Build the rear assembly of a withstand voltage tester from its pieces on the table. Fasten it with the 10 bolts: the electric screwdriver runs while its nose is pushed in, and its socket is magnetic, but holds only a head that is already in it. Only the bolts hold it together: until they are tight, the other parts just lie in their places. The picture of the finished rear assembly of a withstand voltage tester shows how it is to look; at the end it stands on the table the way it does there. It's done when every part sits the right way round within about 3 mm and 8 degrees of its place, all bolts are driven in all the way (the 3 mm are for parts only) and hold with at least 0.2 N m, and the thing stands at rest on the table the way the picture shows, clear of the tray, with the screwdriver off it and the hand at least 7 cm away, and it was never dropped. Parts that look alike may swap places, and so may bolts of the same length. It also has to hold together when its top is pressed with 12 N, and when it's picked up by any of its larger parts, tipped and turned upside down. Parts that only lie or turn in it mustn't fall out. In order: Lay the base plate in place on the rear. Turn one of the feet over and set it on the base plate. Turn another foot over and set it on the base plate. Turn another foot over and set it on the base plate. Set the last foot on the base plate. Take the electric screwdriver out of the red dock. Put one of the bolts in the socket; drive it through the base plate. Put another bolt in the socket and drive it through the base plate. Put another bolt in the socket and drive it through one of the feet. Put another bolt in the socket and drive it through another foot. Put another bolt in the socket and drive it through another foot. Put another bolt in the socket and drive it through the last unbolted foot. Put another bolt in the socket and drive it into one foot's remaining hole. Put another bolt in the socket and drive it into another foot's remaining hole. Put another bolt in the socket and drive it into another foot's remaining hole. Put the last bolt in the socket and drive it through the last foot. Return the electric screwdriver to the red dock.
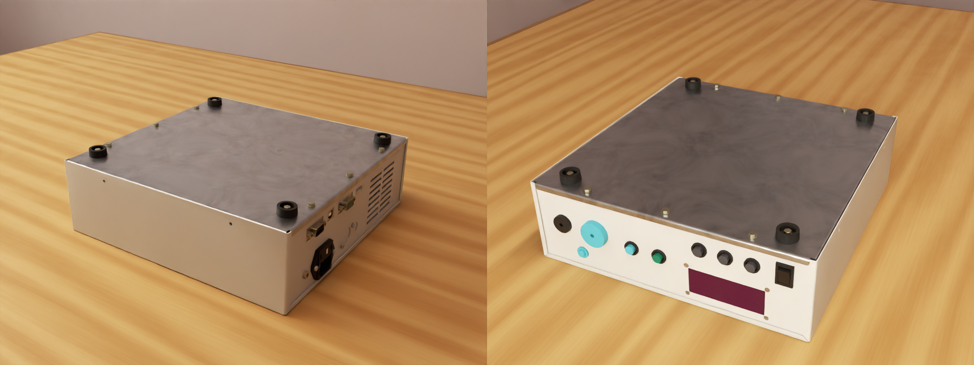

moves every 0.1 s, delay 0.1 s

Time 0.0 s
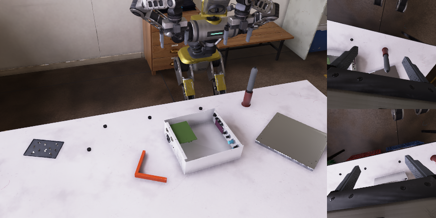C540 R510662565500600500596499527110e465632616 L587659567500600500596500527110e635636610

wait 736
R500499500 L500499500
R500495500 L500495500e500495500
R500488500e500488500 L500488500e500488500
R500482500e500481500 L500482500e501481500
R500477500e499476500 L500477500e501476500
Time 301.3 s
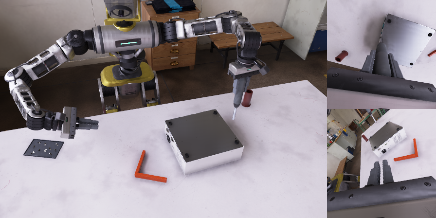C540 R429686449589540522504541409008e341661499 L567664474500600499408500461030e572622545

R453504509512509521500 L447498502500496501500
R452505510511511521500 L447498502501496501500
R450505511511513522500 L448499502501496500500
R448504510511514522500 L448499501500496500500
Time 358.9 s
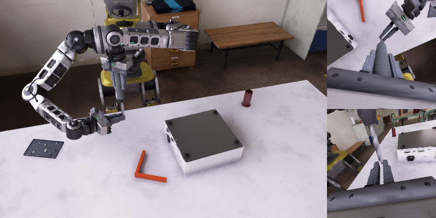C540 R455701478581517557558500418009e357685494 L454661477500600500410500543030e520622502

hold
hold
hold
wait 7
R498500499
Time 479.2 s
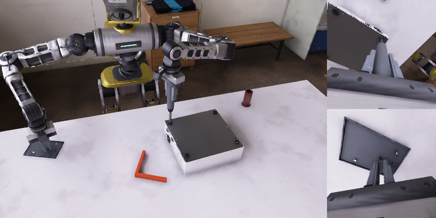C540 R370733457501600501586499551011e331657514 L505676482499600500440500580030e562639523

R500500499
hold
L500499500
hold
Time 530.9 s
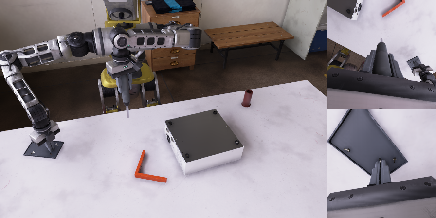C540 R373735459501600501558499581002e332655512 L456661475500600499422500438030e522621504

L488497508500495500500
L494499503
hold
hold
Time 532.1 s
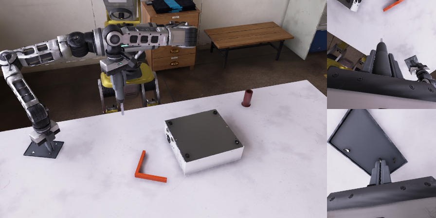C540 R374734459502600501555498583002e332655512 L454661476500600499423500436030e520620504

R512491501500481494500
R520492503501472490500
R525494505501465488500
R527495506501461486500
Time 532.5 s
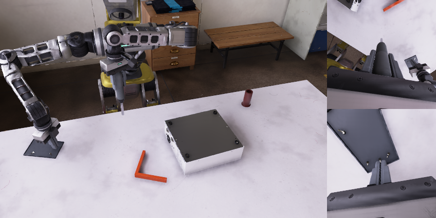C540 R381731460514599505520493598002e332654512 L454661476500600499423500436030e520620504

R528496506500459485500
R528495507499458485500
R529494507497459484500
R529493507494460483500
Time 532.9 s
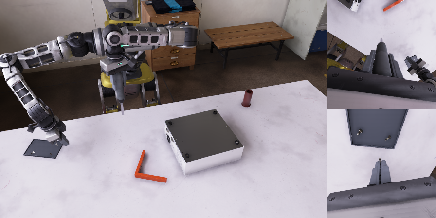C540 R394729463530594517457497590002e334657508 L454661476500600499423500436030e520620504

R529492506492461481500
R529491506490462479500
R527490507489463478500
R527490506488463477500e506504491
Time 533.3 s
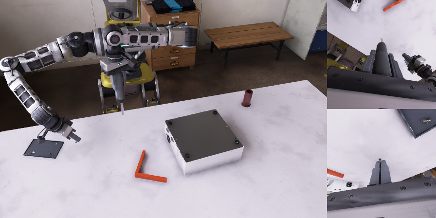C540 R408724467547583528416533544002e336660505 L454661476500600499423500436030e520620504

R527490506487463476500
R529490506484464474500
R529490506482466473500
R528489505480470472500
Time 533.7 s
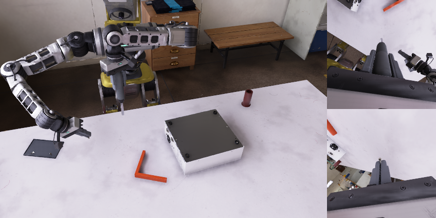C540 R419720469559572537425565494002e339663500 L454661476500600499423500436030e520620504

R527490506480472472500
R526491506479473471500
R526491506479473471500
R526491506478475471500
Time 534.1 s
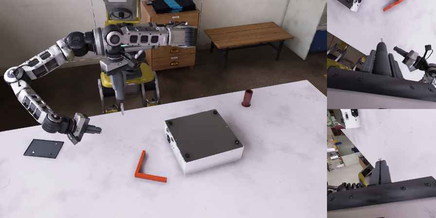C540 R432715472571553546478579443002e343669498 L454661476500600499423500436030e520620504

R526493506476478470500
R527495506475482469500
R527496505474484468500e512519497
R527497504474485468500
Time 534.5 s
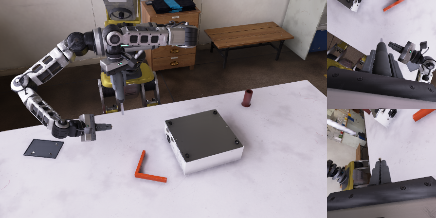C540 R444713474579535550530550419002e349678496 L454661476500600499423500436030e520620504

R526497504475486469500
R523497505477488471500
R519498504481490477500
R513499503487493485500
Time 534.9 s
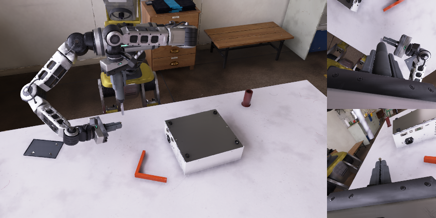C540 R452712476581520555554510417002e357688495 L454661476500600499423500436030e520620504

R507500502493496491500
hold
hold
R500500500
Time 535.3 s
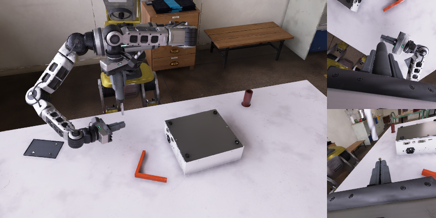C540 R454712477581516557557501418002e359690495 L454661476500600499423500436030e520620504

hold
R500500500499500500500
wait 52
R500497500
R501492499
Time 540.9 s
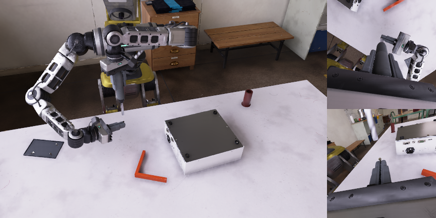C540 R454712477581517557557500418002e359690495 L454661476500600499423500436030e520620504

R501487499
R500483499
R500482498
R500484499
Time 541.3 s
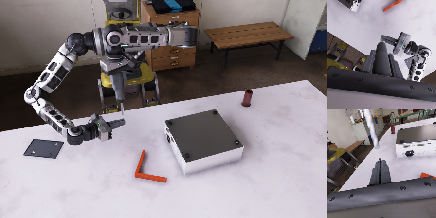C540 R454705476581517557557500418002e358687494 L454661476500600499423500436030e520620504

R500489500
R500493500
R500496500
R500497500
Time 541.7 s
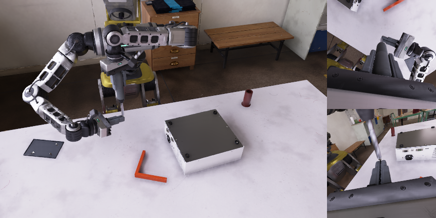C540 R455702476581517557557500418002e357686493 L454661476500600499423499436030e520620504

hold
hold
hold
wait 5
L500500500501507500500
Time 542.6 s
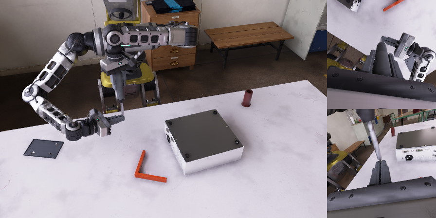C540 R455701476581517557557500418002e357686493 L454661476500600499423499437030e520620504

L500500501501516500500
L500501501500525500500
L500501501500531500500
L500500501501533500500e500500500
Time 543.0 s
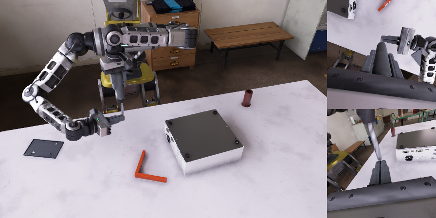C540 R455701476581517557558500418001e357686493 L454661476500600499404500472030e520622503

L500500501501534500500e500496502
L500500501501534500500
L500500501501534500500
L500500501501532500500
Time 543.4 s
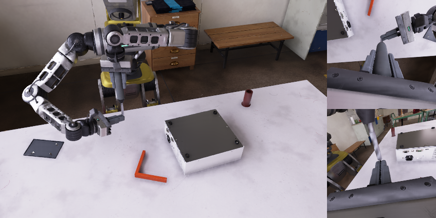C540 R455701476581517557558500418001e357686493 L454661476500600499401500517030e520622503

L500500501501527500500e500496501
L500500501501518500500
hold
hold
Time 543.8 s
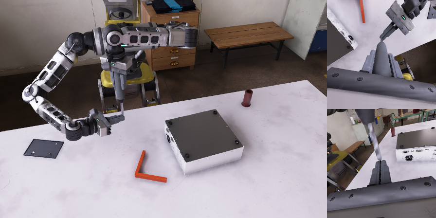C540 R455701476581517557558500418002e357686493 L454661476500600499410500544030e520621503

hold
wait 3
R500500500500500500514
R500500500501500500508
hold
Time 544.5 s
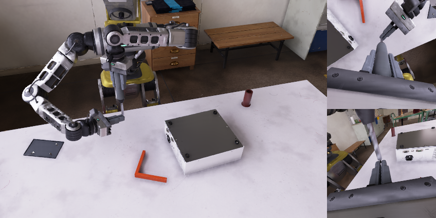C540 R455701476581517557558500418016e357686493 L454661477500600500410500543030e520621503

R500500500500500500500
hold
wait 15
R499500500
R497500499 L500498499
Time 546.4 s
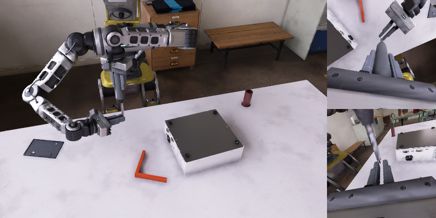C540 R455701476581517557558500418009e357686493 L454661476500600500410500543030e520621503

R492501496499500500500 L501497499
R484502492497500502500 L502496501
R475502490495499504507 L507495502500499500500
R465503490491499507500 L516495503500498500500
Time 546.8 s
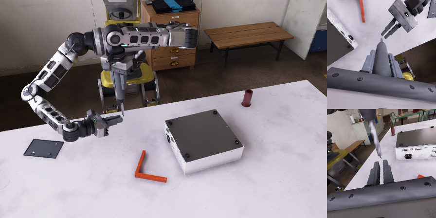C540 R449702473580520556558499418010e355684494 L455660477500600500410500543030e521620504

R456505490487498509500 L526495505500497500500
R451505490485497511500 L537495508500495500500e534497512
R450504490484497513500e478473509 L545497509500494500500
R450503490483496513500 L549499510500494499500e543499520
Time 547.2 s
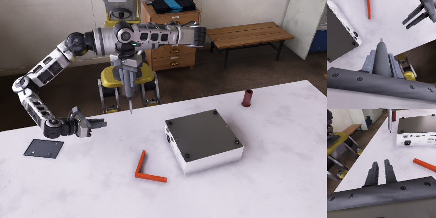C540 R430704468574542552561491421016e345673498 L468659479500600500407500538030e535620509

R449504489483495513500 L549500510501495499500e541494525
R448504489484495513500 L545500509501495500500
R447504489485495513500 L543499508500494500500
R447504489485495514500 L544499507500494500500
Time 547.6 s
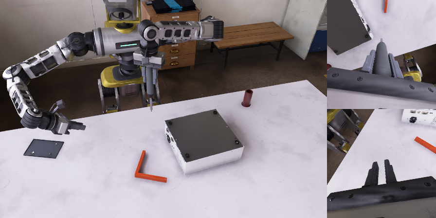C540 R404705463558570541569484430016e338664504 L491659484500600500404500528030e552620520

R447505489485494514500 L546499507500495500500
R449505489485493514500 L547499507500495500500
R451509488485493515500 L548498507500494499500e526506530
R452516489486493515500 L548498507501494499500e523500534
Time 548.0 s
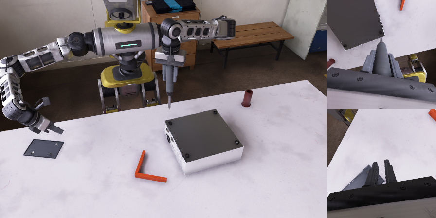C540 R384707458541587529578484439016e333657509 L509659487500600500402500521030e565624532

R455524490487493515500 L548499508501494500500
R458530490487493516500 L546501508500494500500e519507531
R461532490488493515500 L544504508500494500500
R464530491489493514500 L541506508500495500500
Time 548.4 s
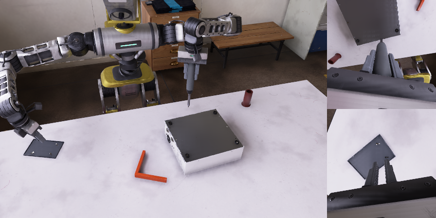C540 R365719453517598513587492451016e331654514 L530660491500600500401500512030e574627546

R470525493490495512500 L541509508500495499500
R479517495493497508500 L544513508500494499500
R488510496496498505500 L545514508500494500500
R495505498 L541514507500494500500
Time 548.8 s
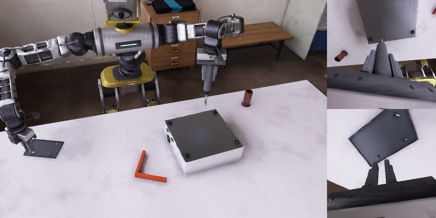C540 R353728450502600501591499458016e330654515 L549665494500600500400500503030e579634558

L532511506500495500500
L521507504
L511503502500499500500
L504501500
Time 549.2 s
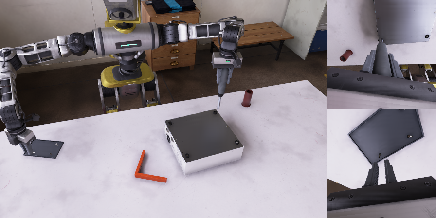C540 R352729450500600500591500458016e330654515 L562669497500600500400500498030e580637563

L501499500
hold
hold
hold
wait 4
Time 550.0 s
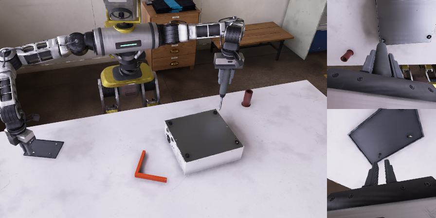C540 R352729450500600500591500458016e330654515 L563670497499600500400500498030e580637563

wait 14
R501501503 L500503499
R502504507500501500500 L501509497
R503506510500502500500 L502513497
R504508511500502500500 L502515497
R503509509 L501512498
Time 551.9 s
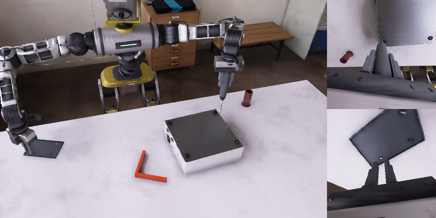C540 R353731453500600500590500456016e329652517 L563674496500600500400500498030e580639563

R502510505 L500507499
R500508502500501500500 L500503500
R500505501 L500502501
R500503500
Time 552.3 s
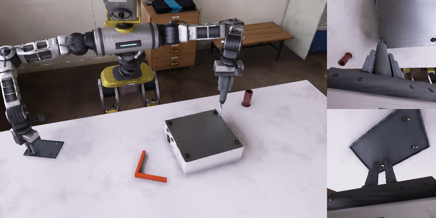C540 R354735455500600500589500455016e329652517 L563677495499600500400499498030e580640563

hold
R500500500 L500499500
R500500501500500500484 L500499500500500499500
hold
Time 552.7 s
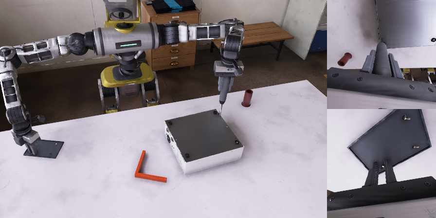C540 R354735455500600500589500455016e330653517 L563678495499600500400499498030e580640564

R500500500
hold
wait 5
R500497501
R501494502
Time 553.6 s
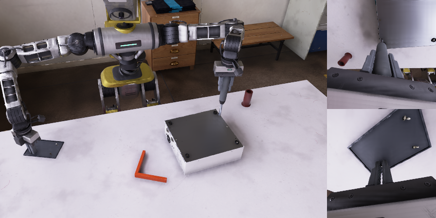C540 R354735455500600500589500455006e329652517 L563678495500600500400500498030e580640564

R502495506
R503498511
R502502511
R501505506500500499514
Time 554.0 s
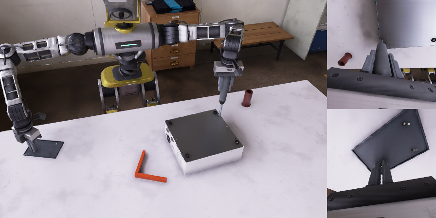C540 R355733458500600500589500455006e329650519 L563678495500600500400500498030e580640563

R500505502500500499505
R499503500
hold
R500501500
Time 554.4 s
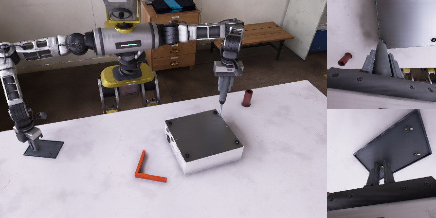C540 R355735459501600500589499455011e329650519 L563678495500600500400500498030e580640563

R501500500
R500498500
R500494500
R499490499
R498489495
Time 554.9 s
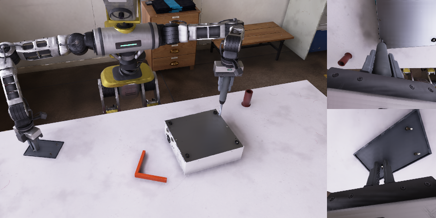C540 R355733459501600500589499455011e328649520 L563678495500600500400500498030e580640563

R496491492
R496493492
R496495493
R497497495
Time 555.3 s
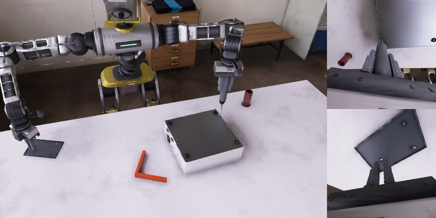C540 R354729456501600500589499455011e329649519 L563678495500600500400500498030e580640563

hold
hold
hold
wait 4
L500502500
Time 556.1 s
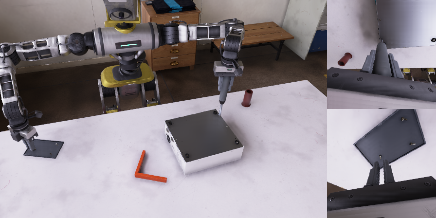C540 R353729455501600500589499455011e329650519 L563678495500600500400500498030e580640563

L500505500
L501505500
L501505500
L501506500
